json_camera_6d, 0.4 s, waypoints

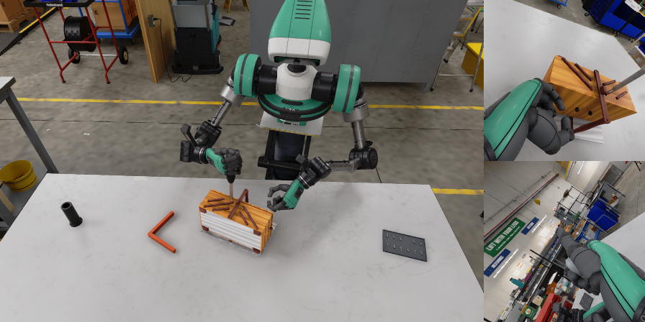R 17 -29 1009, 97 -26 -1, 16 63 -76, 0, tips 67 95 79, 21 35 74, 5 32 65, -11 31 63, -28 43 72. L 92 141 1181, -82 20 54, 15 -83 53, 4, tips 18 -33 107, 18 -61 107, 6 -43 74, -10 -40 66, -21 -39 60. Base. Camera 1053, -1 -73 -69
{"right": {"position": [0.017, -0.029, 1.009], "rotation": [-0.203, -0.734, -0.648, 0.160, 0.628, -0.761], "gripper": 0.000, "thumb": [0.067, 0.095, 0.079], "index": [0.021, 0.035, 0.074], "middle": [0.005, 0.032, 0.065], "ring": [-0.011, 0.031, 0.063], "little": [-0.028, 0.043, 0.072]}, "left": {"position": [0.092, 0.141, 1.181], "rotation": [-0.554, -0.517, -0.652, 0.152, -0.833, 0.532], "gripper": 0.004, "thumb": [0.018, -0.033, 0.107], "index": [0.018, -0.061, 0.107], "middle": [0.006, -0.043, 0.074], "ring": [-0.010, -0.040, 0.066], "little": [-0.021, -0.039, 0.060]}, "base": [0.000, 0.000, 0.000]}

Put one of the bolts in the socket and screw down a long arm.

{"right": {"position": [0.018, -0.028, 1.009], "rotation": [-0.198, -0.736, -0.648, 0.160, 0.628, -0.762], "gripper": 0.000, "thumb": [0.064, 0.096, 0.080], "index": [0.022, 0.037, 0.068], "middle": [0.005, 0.034, 0.060], "ring": [-0.011, 0.033, 0.060], "little": [-0.029, 0.043, 0.070]}, "left": {"position": [0.092, 0.141, 1.181], "rotation": [-0.554, -0.518, -0.652, 0.152, -0.833, 0.532], "gripper": 0.004, "thumb": [0.018, -0.034, 0.106], "index": [0.018, -0.061, 0.107], "middle": [0.006, -0.043, 0.074], "ring": [-0.010, -0.041, 0.066], "little": [-0.021, -0.039, 0.060]}, "base": [0.000, 0.000, 0.001]}
